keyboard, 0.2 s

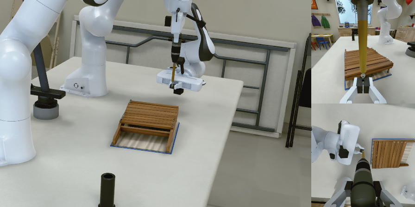R 118 415 1940, 0 100 0, -14 0 -99, 37. L 121 622 1950, -44 7 -89, -90 0 44, 2. Camera 751, 3 34 94, 100 -8 0

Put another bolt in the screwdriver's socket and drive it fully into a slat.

R> x35 L> r4 z4
